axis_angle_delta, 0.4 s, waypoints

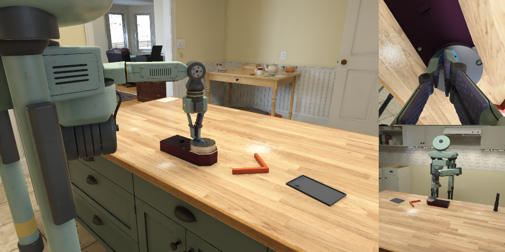R 711 130 868, 0 0 -100, 90 -45 0, 6. Base. Camera 0 -513 1222, 69 65 -32, 69 -73 -1

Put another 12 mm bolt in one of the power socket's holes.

position: 0.0 0.1 -0.5; gripper: 0.0
base: 0.0 0.0 0.0
